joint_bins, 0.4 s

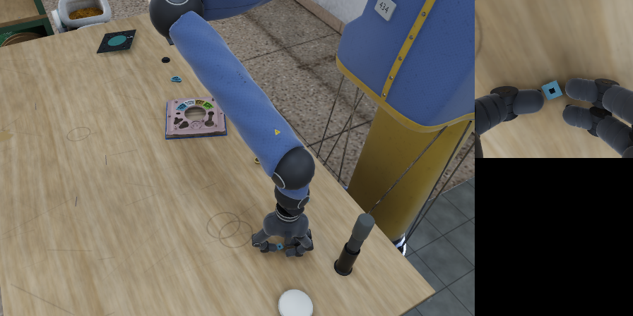R joints 87 -1 -114 104 -67 -9 39, 543 188 770, 0 0 -100, -90 44 0, 19, tips 0 -21 158, 15 20 160, -15 20 160. Torso joints 738. Base. Camera 876 565 1696, -31 -59 -75, -89 45 1

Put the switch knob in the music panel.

128 128 128 128 128 128 128 16 128 132 128 128 124 128 128 124 128 128 128 128 128
